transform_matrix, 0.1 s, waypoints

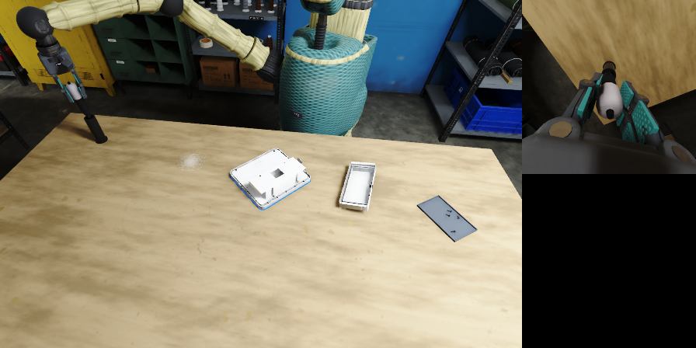R 833 -569 218, -2 0 -100, 94 -33 -2, 33. Base. Camera 1209 475 750, -57 -38 -73, -55 83 -1
matrix: 0.334 0.942 -0.018 0.833 0.943 -0.334 -0.003 -0.569 -0.009 -0.016 -1.000 0.218; gripper: 0.033
base: 0.000 0.000 0.000

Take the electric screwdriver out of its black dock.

matrix: 0.334 0.943 -0.010 0.833 0.943 -0.334 -0.002 -0.569 -0.005 -0.008 -1.000 0.278; gripper: 0.000
